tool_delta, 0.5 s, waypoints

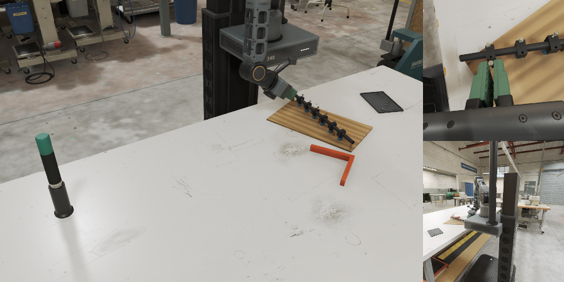R 275 662 1260, 76 59 28, 37 -3 -93, 6. Base. Camera 732, 0 57 82, 100 1 0

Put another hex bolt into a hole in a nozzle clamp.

R501495524499500498494 B500500500
